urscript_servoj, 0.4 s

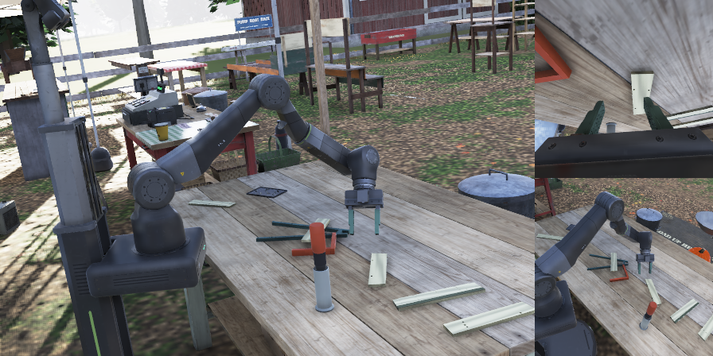R joints -21 69 61 -28 74 -41, 653 62 81, -14 -54 -83, 97 -24 -1, 62. Torso joints 491. Base. Camera 436 -1585 740, -3 96 -27, 99 0 -11
servoj([-0.3726, 1.1993, 1.0691, -0.4916, 1.2844, -0.7180])
rq_move(110)
set_torso([0.491])
set_base([0.000, 0.000, 0.0000])

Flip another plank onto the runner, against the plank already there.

servoj([-0.3237, 1.2726, 0.9605, -0.6211, 1.3834, -0.7657])
